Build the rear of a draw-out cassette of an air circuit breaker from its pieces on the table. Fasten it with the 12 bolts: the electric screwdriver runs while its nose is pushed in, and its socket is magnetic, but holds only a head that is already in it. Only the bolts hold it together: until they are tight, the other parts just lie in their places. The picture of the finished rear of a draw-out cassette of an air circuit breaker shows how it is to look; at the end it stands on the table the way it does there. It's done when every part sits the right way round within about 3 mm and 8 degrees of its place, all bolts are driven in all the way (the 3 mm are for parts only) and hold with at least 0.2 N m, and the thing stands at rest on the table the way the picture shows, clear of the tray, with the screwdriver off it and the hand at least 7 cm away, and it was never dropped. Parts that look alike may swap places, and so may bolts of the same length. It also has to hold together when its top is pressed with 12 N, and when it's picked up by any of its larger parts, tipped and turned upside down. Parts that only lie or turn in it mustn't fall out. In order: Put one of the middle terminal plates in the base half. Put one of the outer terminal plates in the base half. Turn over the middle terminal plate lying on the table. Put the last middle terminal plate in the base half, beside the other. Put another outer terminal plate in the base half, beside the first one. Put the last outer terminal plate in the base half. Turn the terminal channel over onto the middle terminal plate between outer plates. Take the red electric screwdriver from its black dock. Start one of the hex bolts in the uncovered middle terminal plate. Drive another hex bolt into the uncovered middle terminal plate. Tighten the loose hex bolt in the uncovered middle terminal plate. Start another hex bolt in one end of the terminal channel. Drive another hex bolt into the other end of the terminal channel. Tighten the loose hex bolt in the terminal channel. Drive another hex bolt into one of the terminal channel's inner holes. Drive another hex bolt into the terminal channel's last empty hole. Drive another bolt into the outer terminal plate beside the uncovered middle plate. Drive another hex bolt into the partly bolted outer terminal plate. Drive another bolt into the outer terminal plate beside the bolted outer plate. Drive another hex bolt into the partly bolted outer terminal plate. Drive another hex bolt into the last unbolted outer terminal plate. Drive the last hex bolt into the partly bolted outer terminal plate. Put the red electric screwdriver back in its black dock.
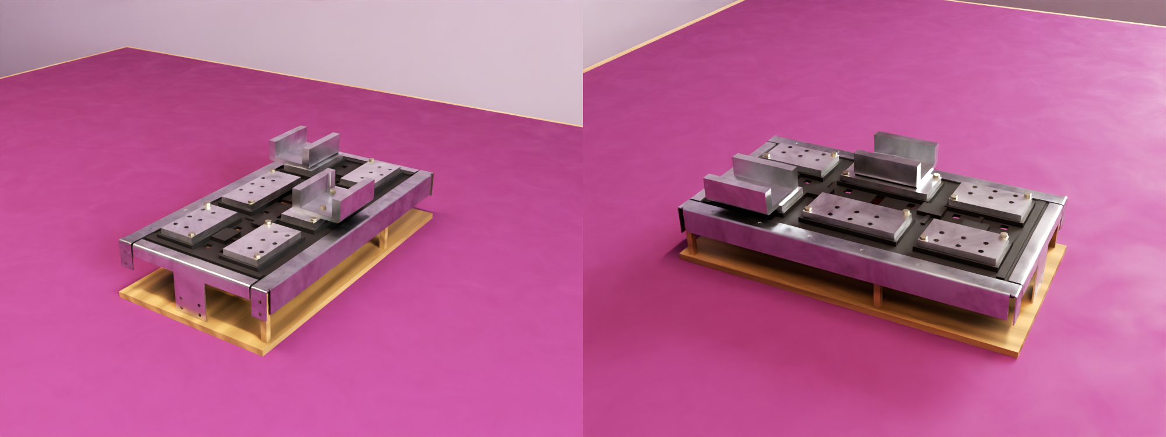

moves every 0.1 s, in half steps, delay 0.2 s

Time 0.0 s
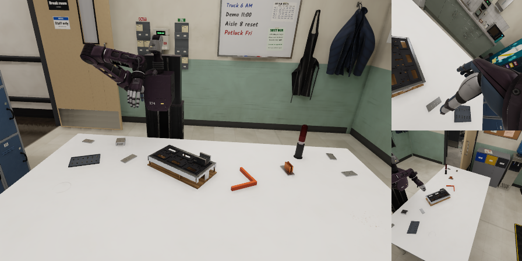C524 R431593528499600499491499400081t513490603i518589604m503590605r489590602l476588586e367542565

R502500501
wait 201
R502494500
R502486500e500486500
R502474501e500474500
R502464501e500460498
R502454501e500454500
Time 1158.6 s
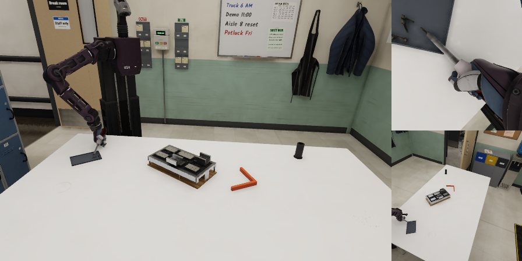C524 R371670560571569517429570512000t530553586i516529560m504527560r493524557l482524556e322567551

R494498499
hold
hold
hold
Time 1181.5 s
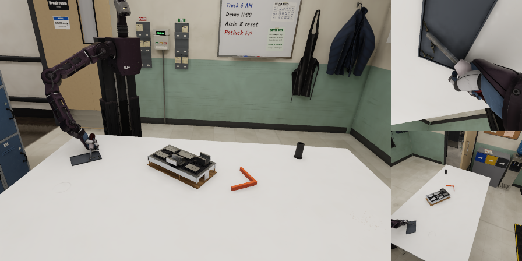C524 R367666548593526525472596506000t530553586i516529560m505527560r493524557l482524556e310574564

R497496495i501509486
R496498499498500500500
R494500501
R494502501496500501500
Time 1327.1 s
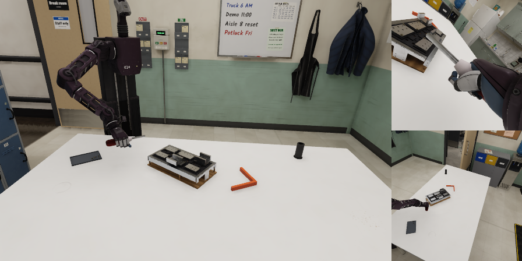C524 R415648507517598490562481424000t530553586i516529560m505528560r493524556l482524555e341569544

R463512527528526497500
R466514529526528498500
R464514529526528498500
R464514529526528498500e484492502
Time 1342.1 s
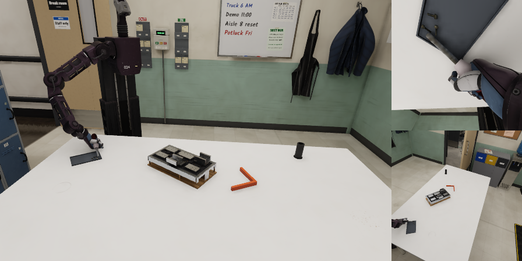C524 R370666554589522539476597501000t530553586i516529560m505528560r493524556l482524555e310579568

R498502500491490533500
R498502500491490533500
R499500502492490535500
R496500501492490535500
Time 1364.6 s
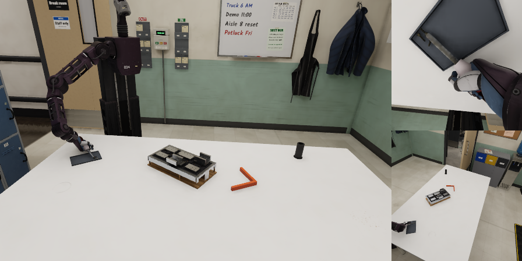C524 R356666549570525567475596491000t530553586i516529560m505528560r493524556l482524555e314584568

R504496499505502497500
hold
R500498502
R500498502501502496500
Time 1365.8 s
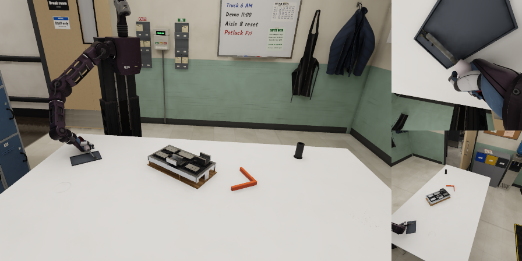C524 R357665549575510565486599501000t530553586i516529560m505528560r492524556l482524555e317588568

R504498499
hold
Rr499511489
hold
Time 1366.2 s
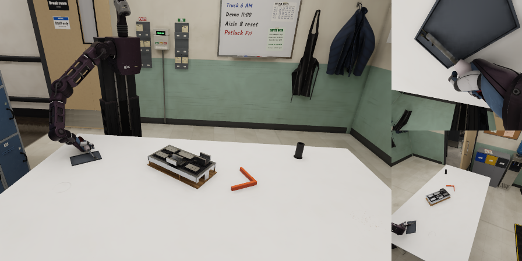C524 R357664549576507565488599503000t530553586i516529560m505528560r492524556l482524555e319589568

Ri501509485e503518512
Rl499510484
hold
hold
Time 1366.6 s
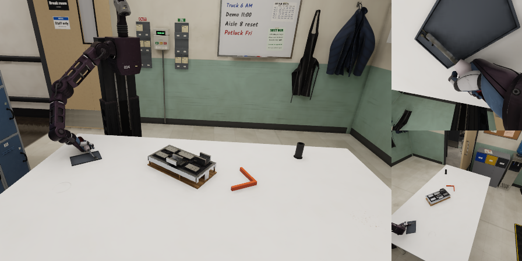C524 R357664549576507565488599503000t530553586i516529560m505528560r493524556l482524555e319590569

hold
hold
hold
hold
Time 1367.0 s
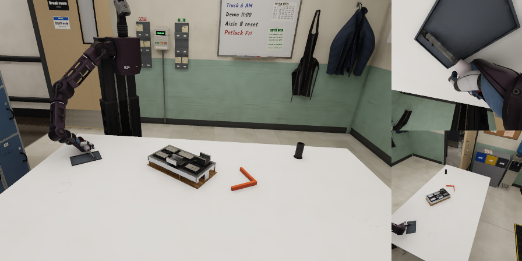C524 R357664549576507565488599503000t530553586i516529560m505528560r493524556l482524555e319591570

hold
hold
hold
hold
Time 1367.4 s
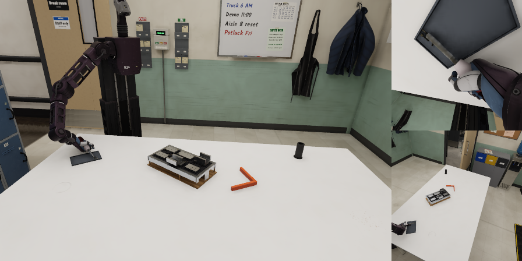C524 R357664549576507565488599503000t530553586i516529560m505528560r493524556l482524555e319591570

Rl499510484
hold
R505494497503500505500
R507488494511500514500e506484474
R509480494519498520500e509472459
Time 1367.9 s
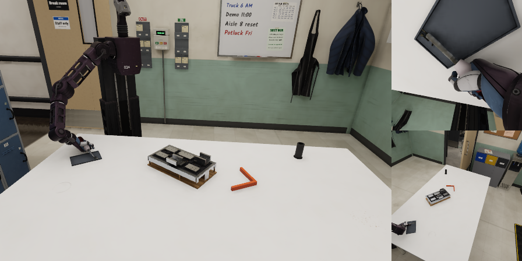C524 R357664549576507565488599503000t530553586i516529560m505528560r493524556l482524555e319591570

R511476493522498524500e514464454
R513474493522500524500e518464453
R512472491522500524500e525460449
R511474493522498524500e533462447
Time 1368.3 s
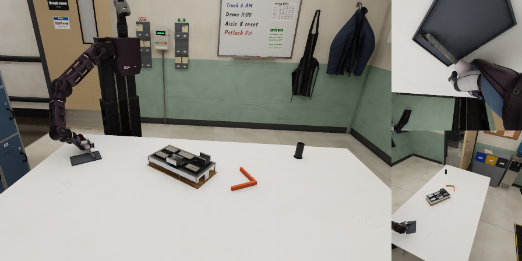C524 R359661548575508566477596514000t530553586i516529560m505528560r493524556l482524555e320586565

R509476494520498522500e537464450
R507480494517500519500e544466453
R498492499504500507500
R489508505488500493500
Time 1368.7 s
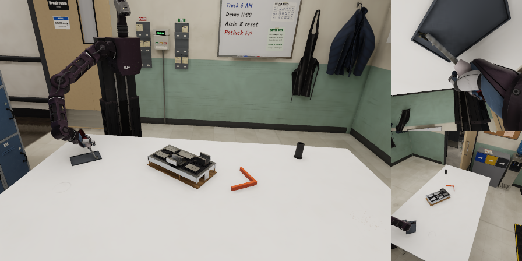C524 R361656547573509567463589528000t530553586i516529560m505528560r493524556l482524555e326579555

R482518510479498482500
R481522509476500479500
R485522508476500477500
R489522507476500479500
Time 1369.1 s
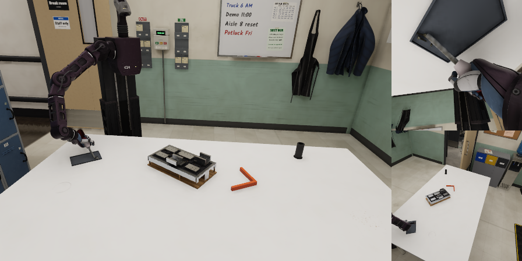C524 R359657546574510567466591525000t530553586i516529560m505528560r493524556l482524555e327576553

R489524505476500479500
R491524504478500478500i501509486
R496518501485500487500e498528519
R505506497
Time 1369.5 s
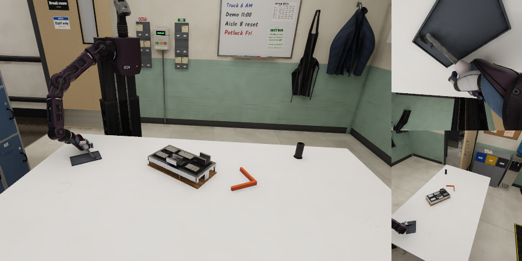C524 R357662547575508566481598510000t530553586i516529560m505528560r493524556l482524555e324579556

R510500498
R511496502500500502500
R507498504
R505498505e493504506
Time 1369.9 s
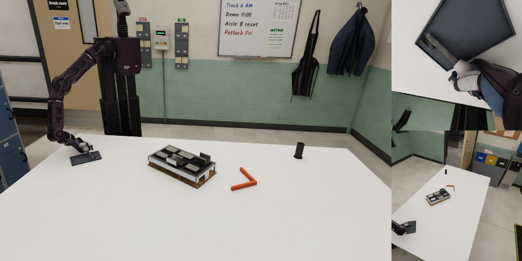C524 R357665547575507565488599503000t530553586i516529560m505528560r493524556l482524555e324583558

R501498506l500510484
R497498507498500499500
R496496507
R496496509498502500500
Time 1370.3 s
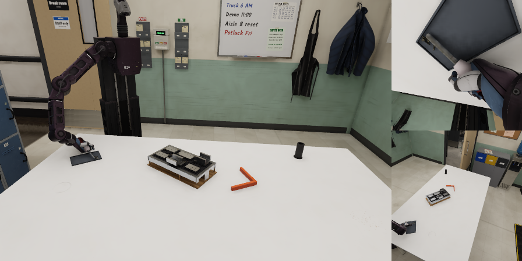C524 R358665547575507565487599504000t530553586i516529560m505528560r493524556l482524555e323583559

R504488509506506509500
R516478506516512517500
R525474502522514522500
R527474500524516521500
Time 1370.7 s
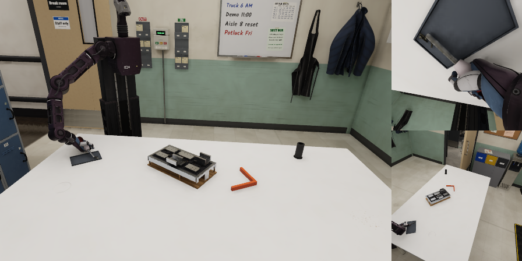C524 R357664549576507564487599505000t530553586i516529560m505528560r493524556l482524554e321581560

R529474499524516521500
R528474497524516521500
R528474495525516521500
R527478494525514519500
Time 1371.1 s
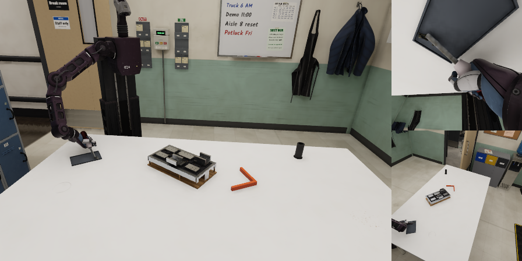C524 R362659549582509557474594523000t530553586i516529560m505528560r493524556l482524554e320576557

R519484495517510512500
hold
Rm500511491
R500498500500500500500
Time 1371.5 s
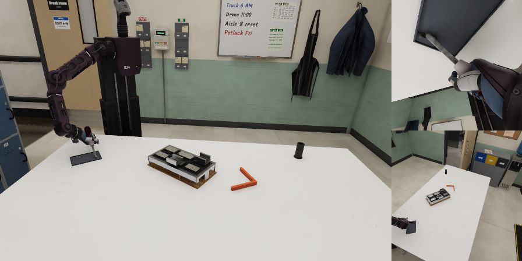C524 R367655548586510550466585540000t530553586i516529560m505528560r493524556l482524554e321575555

hold
hold
hold
hold
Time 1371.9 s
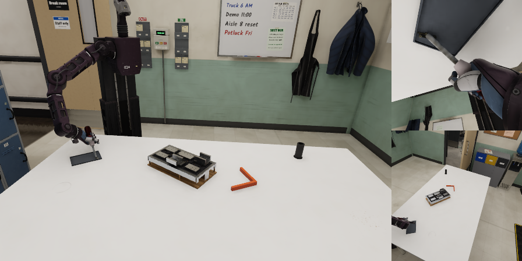C524 R367654547586510550467585541000t530553586i516529560m505528560r493524556l482524554e321575555

hold
Rm499510490
Rl499510484
hold
hold
hold
Rm500510490
Ri502509486
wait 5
R501494504
R499486506
R498480509i501509486
R498476509
R502474508
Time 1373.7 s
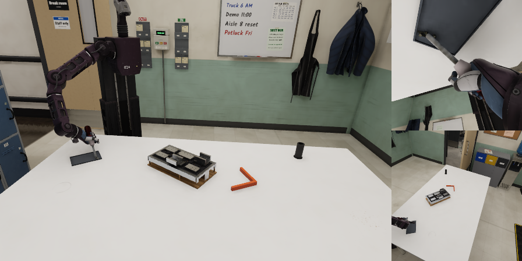C524 R367653548586510550467585541000t530553586i517529560m504528560r493524556l482524554e320574555

R503474505
R503482503
hold
Rm500510490
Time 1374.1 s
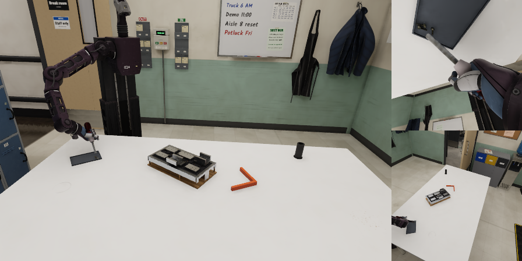C524 R367649549586510550467585541000t530553586i517529560m504528560r493524556l482524554e317570555

hold
hold
Rl500511484
hold
R502498501
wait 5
Rl499510484
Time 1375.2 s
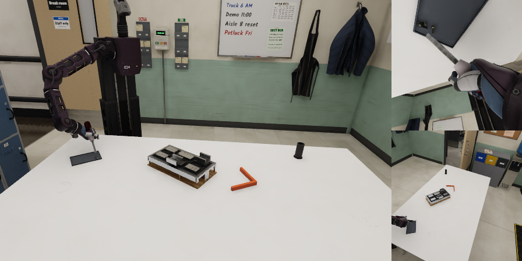C524 R367648549586510550467585541000t530553586i516529560m505528560r493525556l482524554e317569556

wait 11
Rr499511490
hold
hold
hold
Rr499511489
hold
hold
hold
hold
hold
hold
hold
hold
hold
hold
Ri501509485
hold
hold
hold
hold
hold
R500500500499498502500
R500500498496494501500
R496502493494486499500
R495504489492482500500
R494504485488474501500
R494504483485470499500
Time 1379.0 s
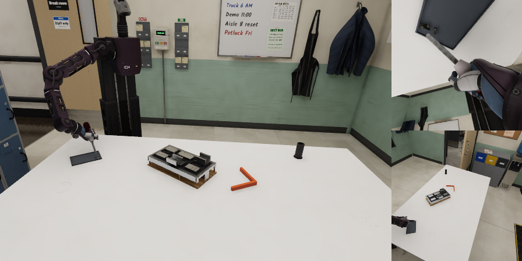C524 R367649548583511555464586536000t530553586i516529560m505528560r493525556l482524554e318570555

R491504480485466497500r498511489
R490504476483464498500
R490504476483464498500
R489506480483464498500
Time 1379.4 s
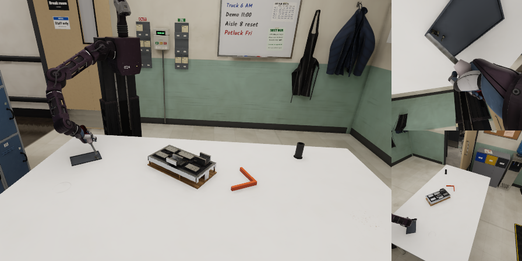C524 R364650544570515570460589520000t530553586i516529560m505528560r492524556l482524554e322572553

R489506480483462498500e530498480
R491506480483462498500e534490478
R490504476481464498500
R488504476481464498500e525490484
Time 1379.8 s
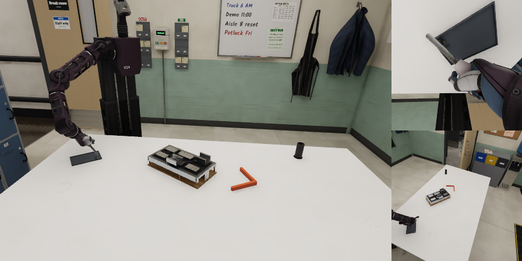C524 R361652539550523584460592499000t530553586i516529560m505528560r492524556l482524554e328573550

R487504478481464498500
R489504480483464498500
R489504480483462498500r499511489
R491504480481462498500
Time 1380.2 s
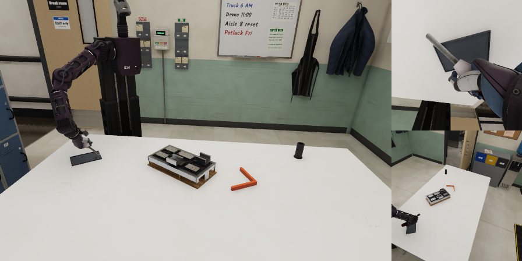C524 R358653534528533590465591478000t530553586i516529560m505528560r492524556l482524554e333571547

R489504480481464498500
R490504482483464498500
R490504482483464498500i501509486
R490504484481462498500
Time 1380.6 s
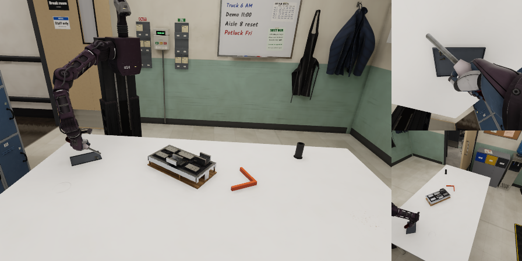C524 R355655530505543590475588460000t530553586i516529560m505528560r493524556l482524554e335570546

R490504484481462496500
R490506482483464496500
R489506480483464498500e499490496
R491506481483464498500
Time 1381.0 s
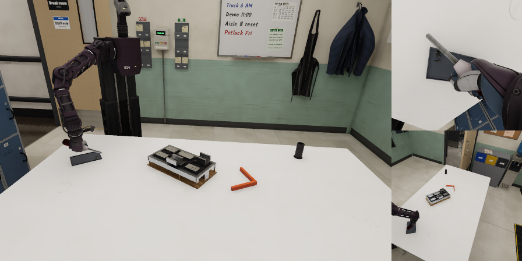C524 R352657525483553583490583445000t530553586i516529560m505528560r493524556l482524554e335569546

R491506481481464496500
R490506482481464496500
R488506482483464498500
R488504484483462498500
